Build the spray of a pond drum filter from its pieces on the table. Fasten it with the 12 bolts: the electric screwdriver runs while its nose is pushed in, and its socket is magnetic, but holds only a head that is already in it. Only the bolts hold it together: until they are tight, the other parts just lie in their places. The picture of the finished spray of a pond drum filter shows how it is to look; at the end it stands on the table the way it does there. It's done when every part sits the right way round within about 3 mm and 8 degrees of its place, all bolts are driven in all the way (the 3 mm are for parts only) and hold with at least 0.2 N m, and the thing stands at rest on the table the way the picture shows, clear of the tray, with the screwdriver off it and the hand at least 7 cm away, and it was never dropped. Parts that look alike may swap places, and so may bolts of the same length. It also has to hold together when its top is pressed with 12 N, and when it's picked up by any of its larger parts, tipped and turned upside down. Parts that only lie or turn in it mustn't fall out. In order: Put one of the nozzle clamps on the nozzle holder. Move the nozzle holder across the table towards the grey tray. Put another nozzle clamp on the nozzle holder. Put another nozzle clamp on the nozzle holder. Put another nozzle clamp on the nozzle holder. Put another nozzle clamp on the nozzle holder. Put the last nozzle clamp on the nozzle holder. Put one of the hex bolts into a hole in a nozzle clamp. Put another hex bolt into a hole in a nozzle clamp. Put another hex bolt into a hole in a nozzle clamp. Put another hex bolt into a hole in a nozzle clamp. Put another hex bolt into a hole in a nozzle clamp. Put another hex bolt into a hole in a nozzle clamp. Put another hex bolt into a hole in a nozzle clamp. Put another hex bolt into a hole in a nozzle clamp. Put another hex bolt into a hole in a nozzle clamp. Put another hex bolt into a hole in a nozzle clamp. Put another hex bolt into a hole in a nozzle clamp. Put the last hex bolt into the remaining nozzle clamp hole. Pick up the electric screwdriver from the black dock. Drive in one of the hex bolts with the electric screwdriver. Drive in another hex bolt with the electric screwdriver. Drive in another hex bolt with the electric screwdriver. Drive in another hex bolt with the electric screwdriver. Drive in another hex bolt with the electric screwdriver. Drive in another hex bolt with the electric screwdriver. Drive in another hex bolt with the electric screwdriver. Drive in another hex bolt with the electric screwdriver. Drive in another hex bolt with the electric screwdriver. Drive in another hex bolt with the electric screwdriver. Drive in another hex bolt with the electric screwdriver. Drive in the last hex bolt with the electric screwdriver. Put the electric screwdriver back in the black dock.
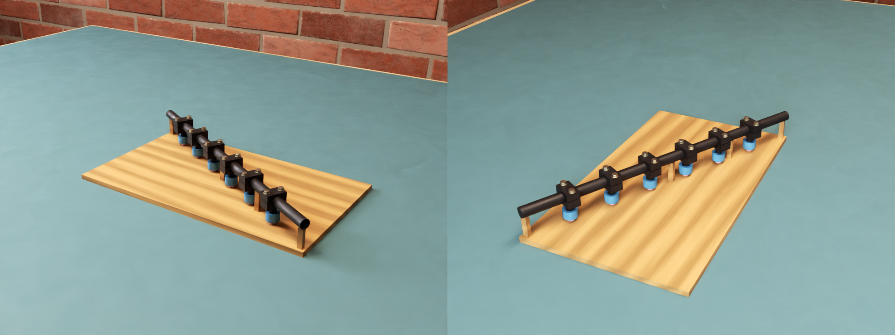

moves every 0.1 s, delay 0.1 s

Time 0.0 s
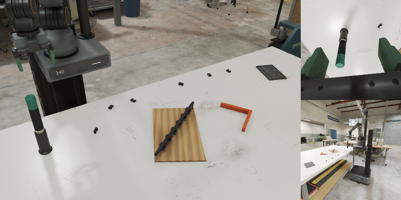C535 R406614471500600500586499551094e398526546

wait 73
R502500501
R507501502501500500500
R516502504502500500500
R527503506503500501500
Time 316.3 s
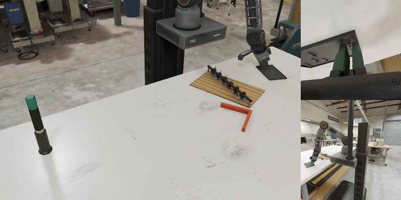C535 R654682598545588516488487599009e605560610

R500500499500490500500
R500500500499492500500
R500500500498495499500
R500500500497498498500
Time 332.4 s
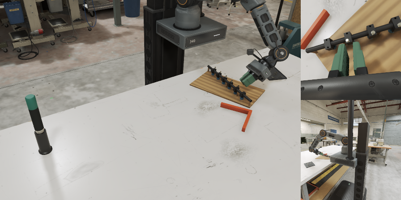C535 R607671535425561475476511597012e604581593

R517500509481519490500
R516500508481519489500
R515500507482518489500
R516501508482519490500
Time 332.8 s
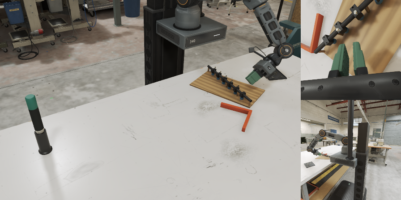C535 R615671539428566477508540591012e606581595

R516501509482520490500
R514501509482520490500
R514500509483520491500
R513501509483520491500
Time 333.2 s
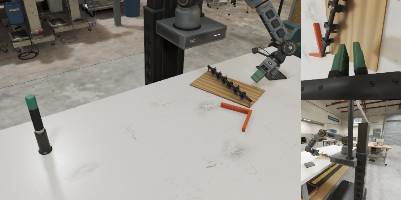C535 R622671543432570479540559570012e608581598

R513502510483521491500
R512501510483521491500
R512501510484521491500
R513501511484522491500
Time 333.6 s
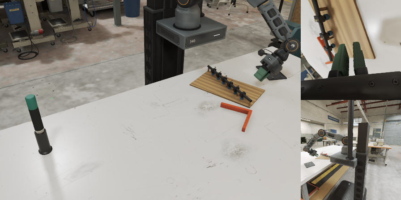C535 R627672547436574481565566536012e610581600

R513501512484522491500
R513501512485522491500
R512501512485523492500
R512501513485523492500
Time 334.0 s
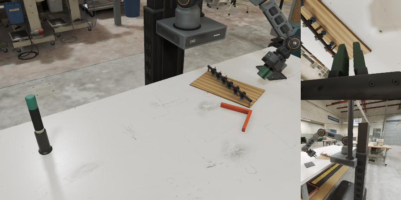C535 R633672552440578483580560496012e611580602

R512502514485523492500
R513502515486523492500
R513503515486524493500
R513503515487524493500
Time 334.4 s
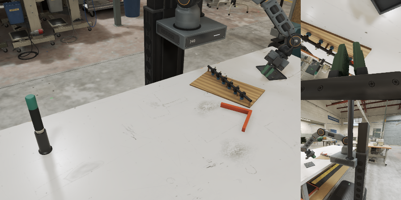C535 R638673559444582486577545455012e613579605

R513504515487524493500
R512504515487524493500
R512505516487524493500
R513505516488525494500
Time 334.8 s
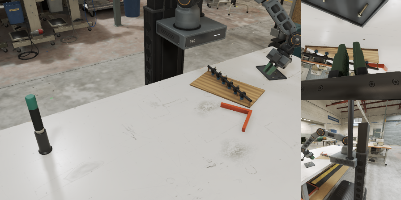C535 R644675565448585489558526423012e615579608

R514506516489524494500
R512507514490521495500
R510506512492518496500
R507505508495512497500
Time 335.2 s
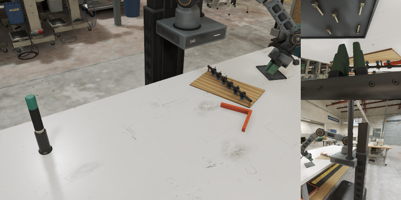C535 R650677572452587492528507404012e617580610

R504504505497507498500
R502503502
R501502500500501500500
hold
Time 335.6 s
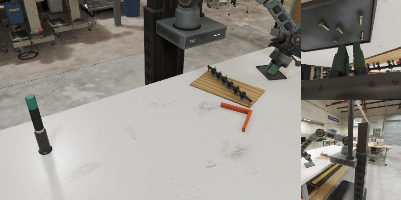C535 R652679575454588493515500401012e618581611

hold
hold
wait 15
R500497501500500498500
R502493502501500496500
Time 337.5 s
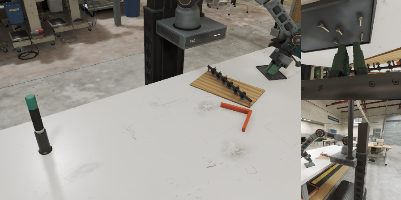C535 R652679575454588494515501401012e618582611

R505484503503500492500
R508475504505500488500
R511467506506499483500
R514461509506499480500
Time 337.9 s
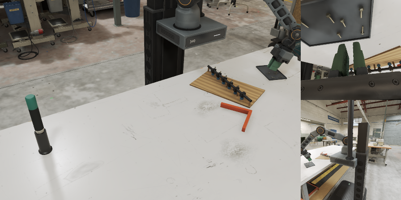C535 R654673576464593497515503401012e615573612

R514457510504500479500
R514456509503500478500
R513459508502500479500
R511465507501501483500
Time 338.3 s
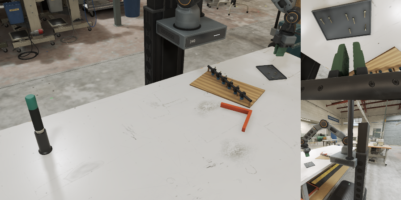C535 R660654580496600503518504402012e605554615

R508474505500501487500
R506484503499501492500
R503493502500501496500
R501498501
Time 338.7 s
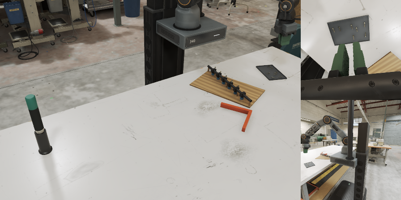C535 R664643582516599503517500401012e598545619

hold
hold
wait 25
R500501500
R498505500500499502500
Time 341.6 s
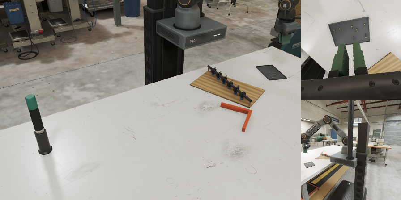C535 R664642582517598504516501401012e597545620

R496511500500499505500
R493521499500499510500
R490530498500498515500
R487538497499498520500
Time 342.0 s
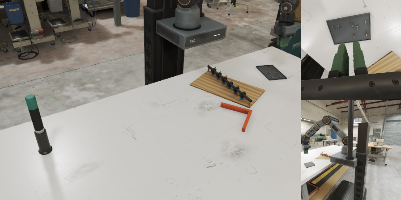C535 R662647582509600504518502402012e600548618

R485542497497498522500
R484542497496498522500
R485540498494498521500
R487534499494498518500
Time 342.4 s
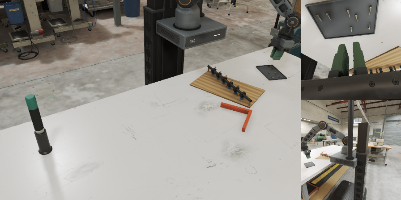C535 R656665581477597500520505402012e611563615

R490527500494499514500
R493518500495499509500
R496511500497499505500
R498505500499500503500
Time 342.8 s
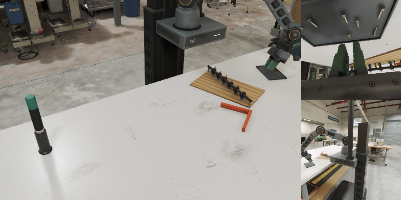C535 R651677581457590491521501402012e618575615

R499502500
hold
hold
R500500500
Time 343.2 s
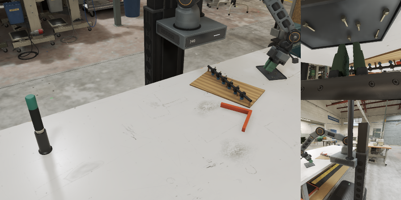C535 R651679581454588491521501402012e619577615

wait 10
R500501500
R500503500500501500500
R501505500500502500500
R501505499500503500500
R501504499
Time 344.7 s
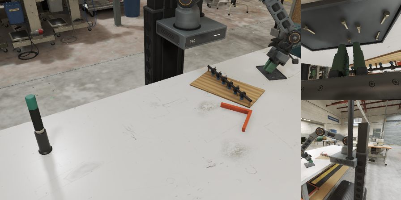C535 R651680581454588491520501402012e619578614

R501503499
R501503500
R500503500
R500503500
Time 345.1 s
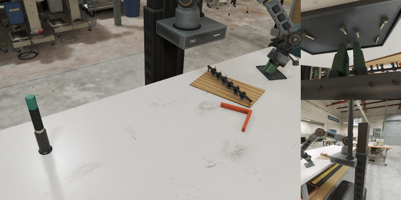C535 R652681581454588492518501402012e619580614

R500503500
R500500500
hold
hold
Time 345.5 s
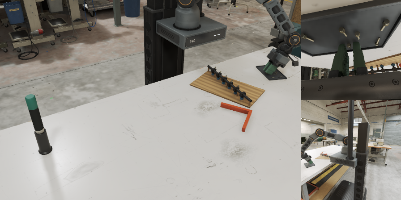C535 R652682581454588492518501402012e619581614

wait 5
R499500500
hold
R499500500
R499500500500500500488
hold
hold
hold
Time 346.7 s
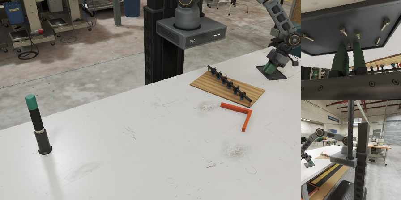C535 R651682581454588492518501402012e619580614

hold
hold
R500499500
R500494500
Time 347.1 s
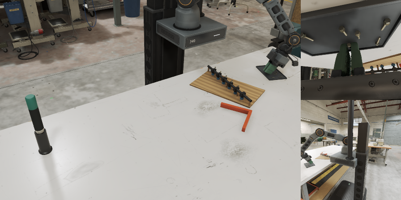C535 R651682581454588492518501402006e619580614

R500489500
R500487500
R500490500
R500494500
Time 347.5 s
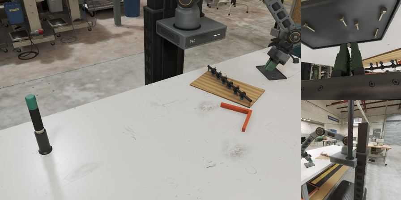C535 R651678581454588492518501402006e619577614

R500498500
hold
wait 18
R499499500
R497493498501500500500
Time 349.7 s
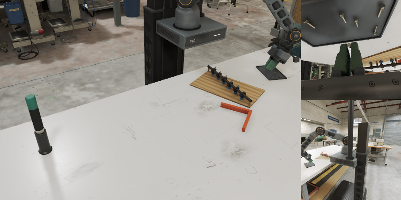C535 R651677581454588492518501402006e618576614

R493487496505500500500
R482484491513500500500
R471484485520500498500
R462485482525501495500
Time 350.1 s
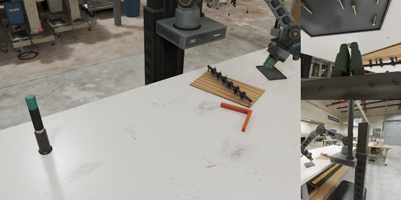C535 R647672579454589500518510402006e615573612

R458487482527501492500
R456490484527501487500
R456492487525501483500
R455493490521502480500
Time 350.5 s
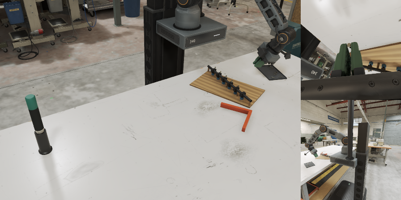C535 R630666571466587536521544413006e602567599

R455494492518504477500
R456495494514505475500
R457496496510505473500
R457498499506506472500
